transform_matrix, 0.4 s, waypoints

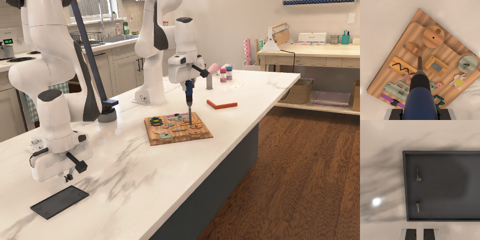R 363 -572 50, 0 0 -100, -13 -99 0, 7. L 488 28 213, 2 0 -100, -21 -98 0, 35. Camera 1167 -1151 567, -50 80 -35, 86 51 -6
right matrix: 0.992 -0.127 0.002 0.363 -0.127 -0.992 0.001 -0.572 0.002 -0.001 -1.000 0.050; gripper: 0.007
left matrix: 0.978 -0.209 0.016 0.488 -0.209 -0.978 -0.003 0.028 0.016 0.000 -1.000 0.213; gripper: 0.035

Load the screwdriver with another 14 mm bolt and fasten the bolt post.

right matrix: 0.992 -0.126 0.002 0.363 -0.126 -0.991 0.038 -0.572 -0.002 -0.038 -0.999 0.044; gripper: 0.009
left matrix: 0.978 -0.209 0.015 0.488 -0.209 -0.978 -0.003 0.028 0.015 0.000 -1.000 0.212; gripper: 0.025
